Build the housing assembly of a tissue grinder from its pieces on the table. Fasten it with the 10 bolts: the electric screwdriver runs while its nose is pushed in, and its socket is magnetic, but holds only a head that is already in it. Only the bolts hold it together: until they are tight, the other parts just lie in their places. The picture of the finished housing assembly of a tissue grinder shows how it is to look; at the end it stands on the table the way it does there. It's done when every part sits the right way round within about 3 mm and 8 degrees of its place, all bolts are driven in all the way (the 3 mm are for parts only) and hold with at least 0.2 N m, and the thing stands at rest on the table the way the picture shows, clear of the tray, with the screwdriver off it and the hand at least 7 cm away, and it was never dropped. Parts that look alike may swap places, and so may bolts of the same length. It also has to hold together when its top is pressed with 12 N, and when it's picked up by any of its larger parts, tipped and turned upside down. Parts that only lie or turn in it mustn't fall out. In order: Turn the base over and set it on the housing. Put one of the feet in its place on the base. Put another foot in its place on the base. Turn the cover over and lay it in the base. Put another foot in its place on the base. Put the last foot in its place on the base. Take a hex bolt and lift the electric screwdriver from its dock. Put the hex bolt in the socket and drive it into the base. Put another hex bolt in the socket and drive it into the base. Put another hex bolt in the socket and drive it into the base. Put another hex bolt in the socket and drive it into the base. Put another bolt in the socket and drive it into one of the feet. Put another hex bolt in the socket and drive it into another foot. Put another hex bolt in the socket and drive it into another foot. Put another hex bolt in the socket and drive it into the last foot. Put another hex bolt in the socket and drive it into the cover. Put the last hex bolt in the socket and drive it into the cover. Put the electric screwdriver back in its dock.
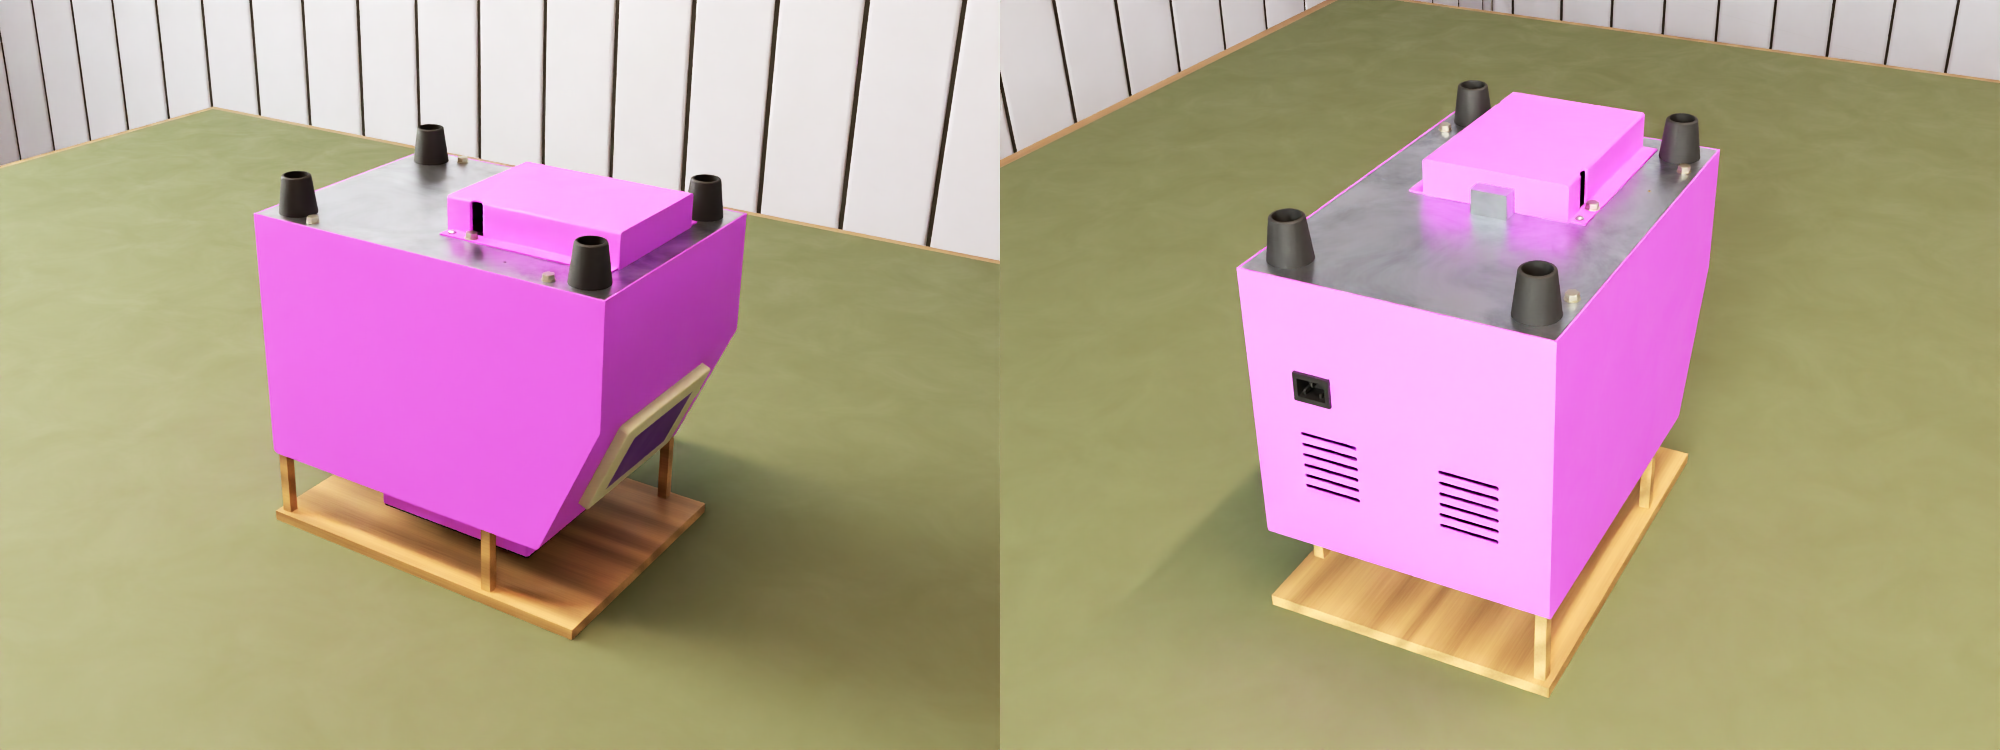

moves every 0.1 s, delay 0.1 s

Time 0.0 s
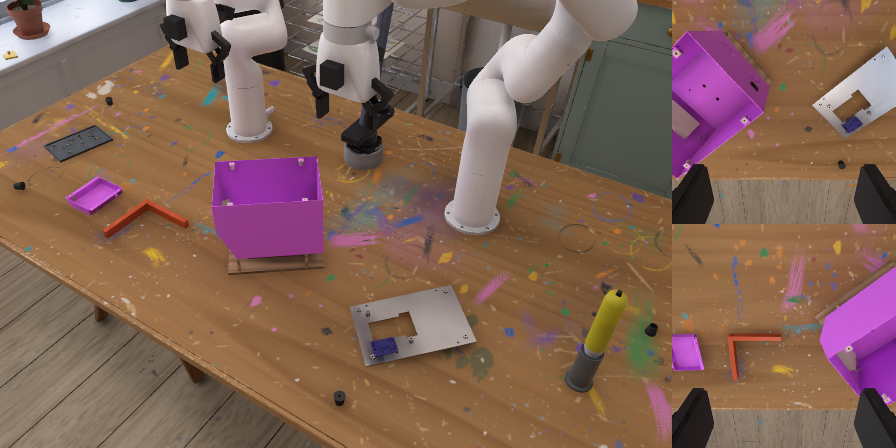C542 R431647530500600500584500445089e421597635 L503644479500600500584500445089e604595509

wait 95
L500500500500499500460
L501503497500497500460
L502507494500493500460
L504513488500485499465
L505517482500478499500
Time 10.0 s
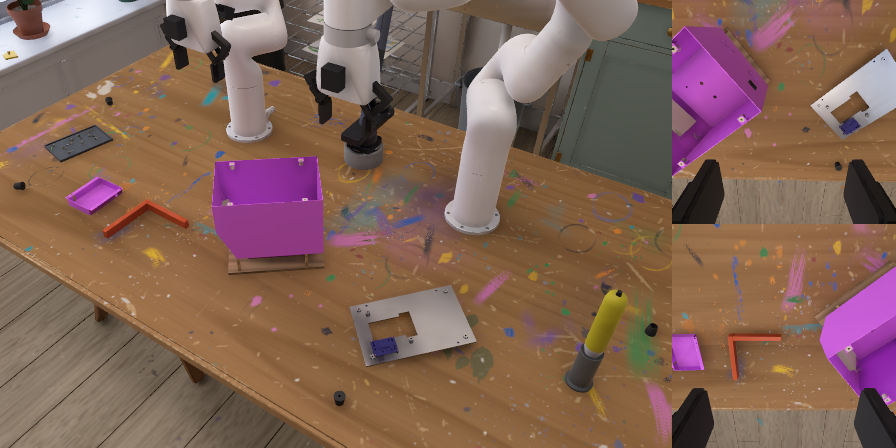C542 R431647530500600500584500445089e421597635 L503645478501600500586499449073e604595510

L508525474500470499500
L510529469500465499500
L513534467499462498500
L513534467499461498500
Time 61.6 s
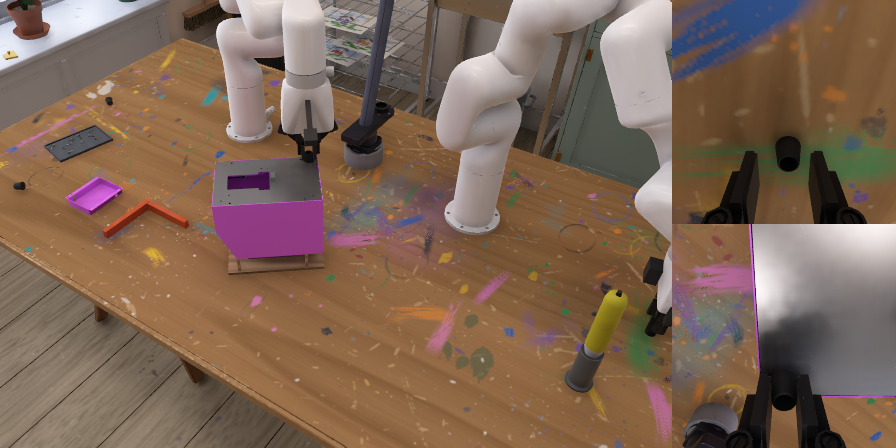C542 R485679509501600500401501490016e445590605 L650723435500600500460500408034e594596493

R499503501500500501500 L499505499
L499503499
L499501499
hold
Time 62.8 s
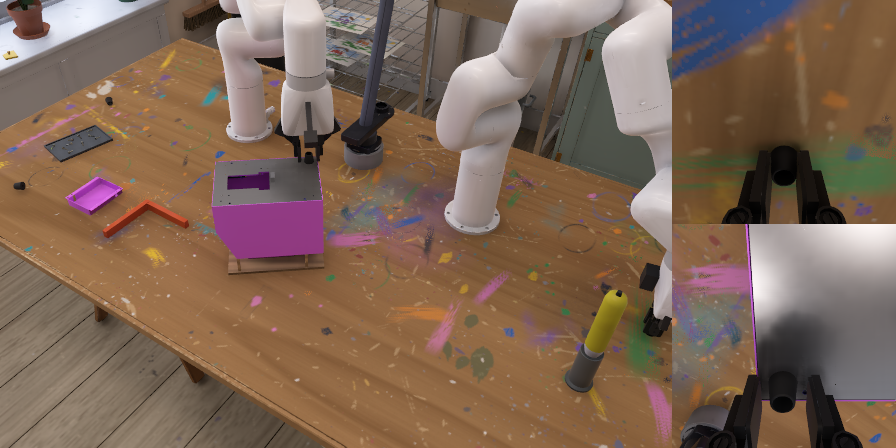C542 R485680509500600499401500490030e445590605 L649726435500600500460500408016e595597492

hold
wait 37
R500498500 L500498500
R501495500 L500497500
R501491500 L500493500
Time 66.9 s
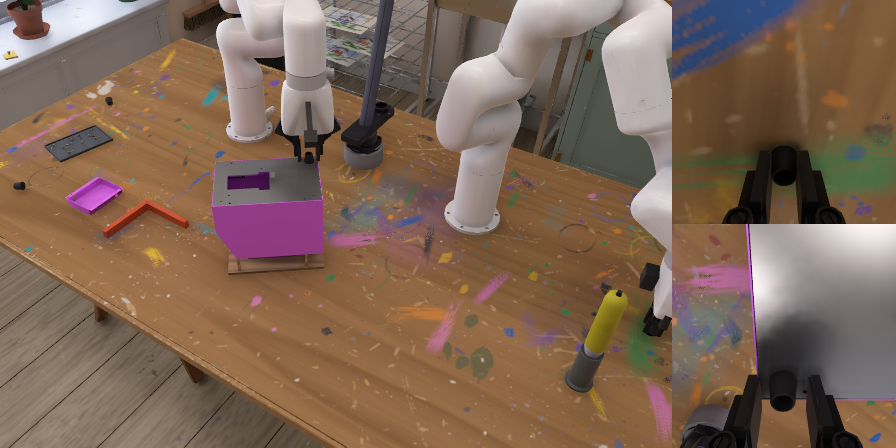C542 R485679509500600499401500490030e445590605 L649725435500600500460500408016e594597492

R500488501 L499490500500501500500
R495484502501504500500 L495483500500505500500
R490481502500508500493 L489479503500510500500
R482483504500514500500 L482473504500516500500
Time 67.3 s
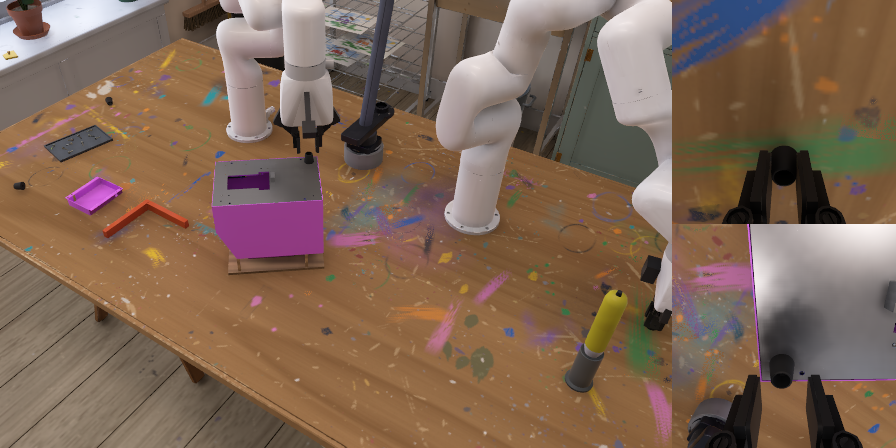C542 R484674509500600500400500494030e445590607 L648720435500600500456500410016e593596495

R475487507501520500500 L475471506501522500500
R463494509501528499500 L466471508501528500500
R457498509500532499500 L460474511500531500500
R453503511500535500500 L455476513500533501500
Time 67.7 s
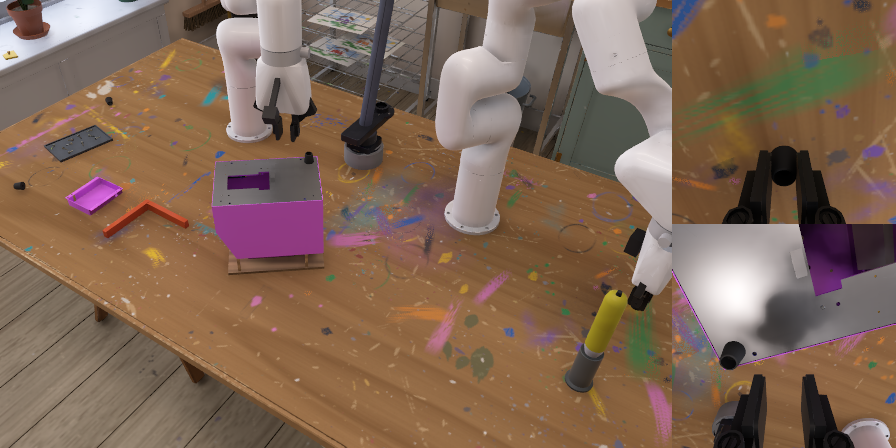C542 R472670512501600500403501525023e444590614 L636709438501600500429500430016e586591508

R450505512500538500500 L452476513500534501500e476499545
R450508513501537500500 L453479514501533500500
R448509512501537500500e501502512 L453481516501533500500
R449511512501537500500 L452483517501534500500
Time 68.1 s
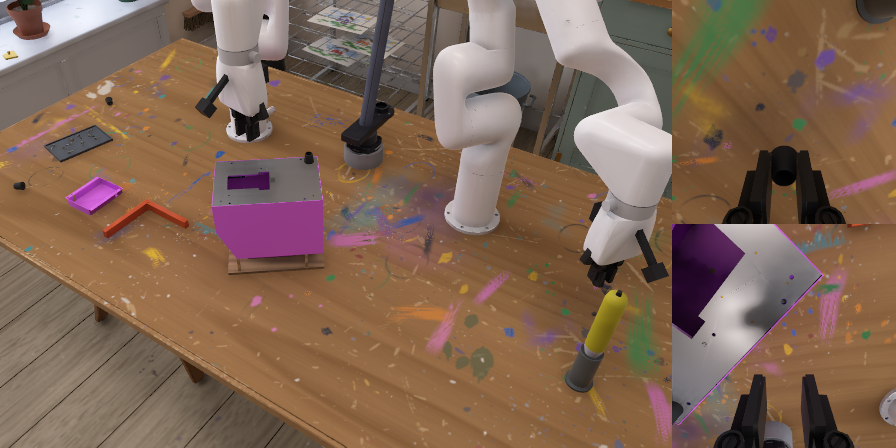C542 R451672517501600500430501571023e445591622 L617699443501600500404501471016e576591527

R450513513501539500500 L451482517501535501500
R455513512500537501500 L452484517501533501500
R452513512500538501500 L449482516500534501500
R453512511500536501500 L450484515501533501500
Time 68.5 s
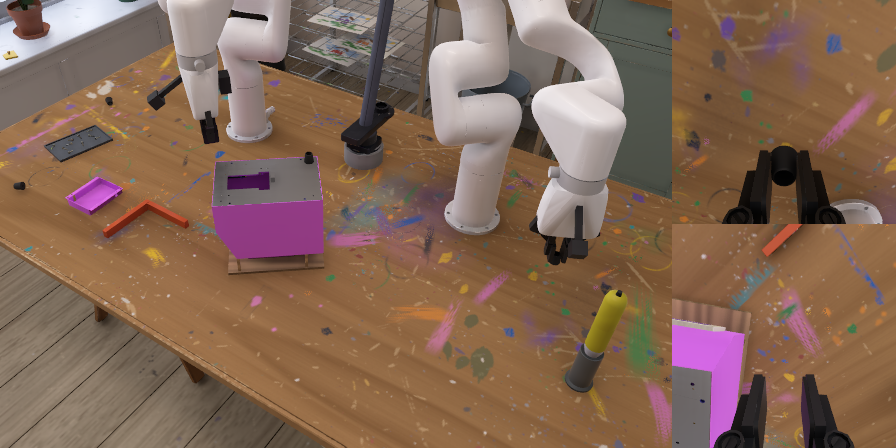C542 R428678523501600500484500599023e447592625 L594691451501600499404501526016e573598552

R451512511500536501500 L451485514501533501500
R453514512500535500500 L450487514501534501500
R455516513500532500500 L449487513501534501500
R455516513500526501500 L449488514501533501500
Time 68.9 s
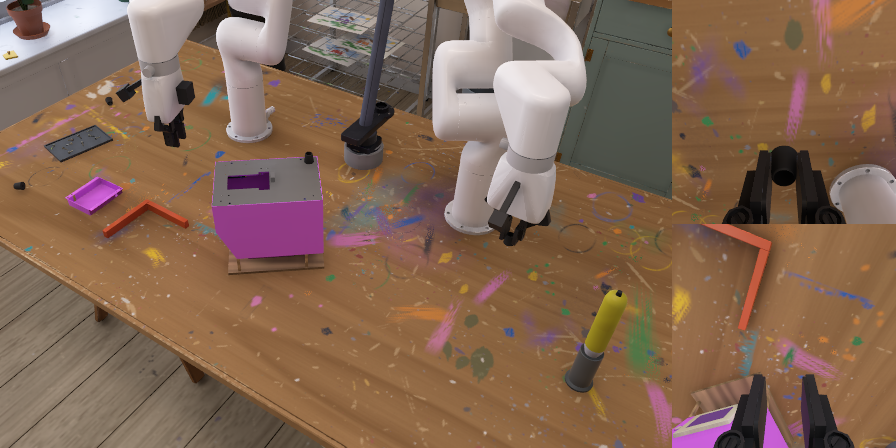C542 R409683527501600500534499594023e448592622 L574686457501600500427501568016e581605562

R452516514500520501500 L448487515501534501500
R451515513500512501500 L448486515501534501500e523502498
R449516513500507500500 L446485515501534501500
R452518512 L447487513501533501500
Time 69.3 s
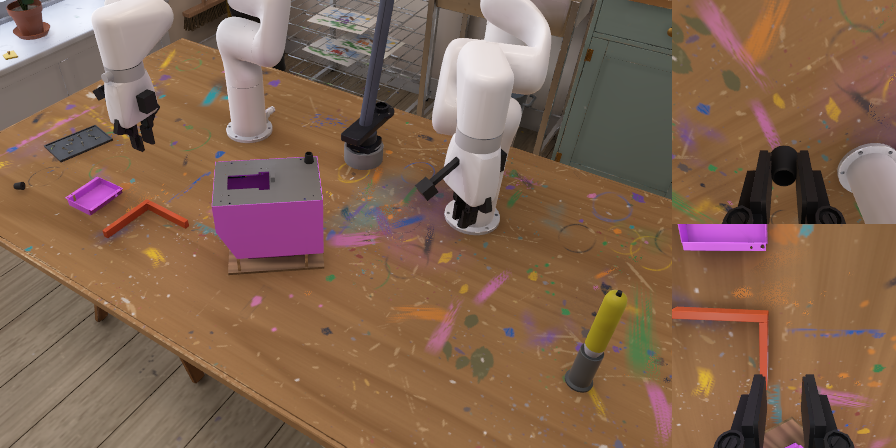C542 R389690533501600501553499585023e444590615 L552680463501600500467500594016e591606562

R451519513 L446488512501534501500
R454521512 L447489512501535501500
R455521510500500501500 L448489513500535501500
R463519507 L450491513500534501500
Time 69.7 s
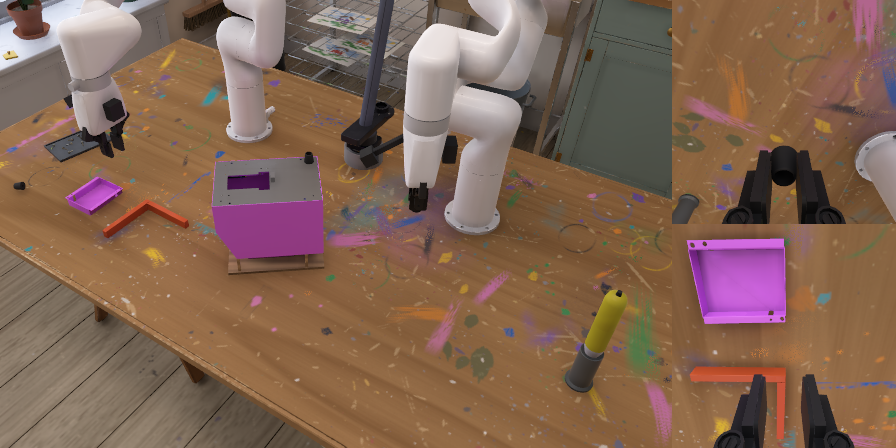C542 R369699538501600501554499584023e435590605 L531676468501600500516500599016e596601552

R471517506 L448492513500533501500
R480513504 L446494513501533501500
R489509502 L447495512500532500500
R494503500 L449498514500529500500
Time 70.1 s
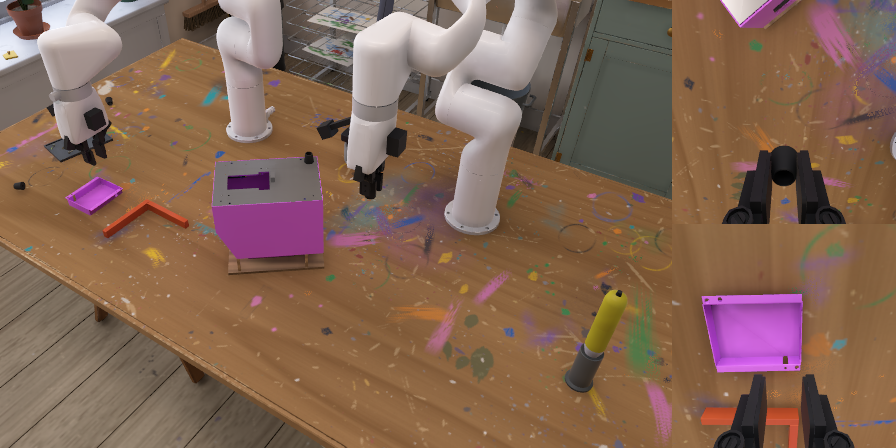C542 R360704540501600501554499584023e430591600 L512673473501600500555499584016e594596543

R498502501 L450500516500525501500
R500500499 L458502514500518501500
L465502511500513501500
L477501507
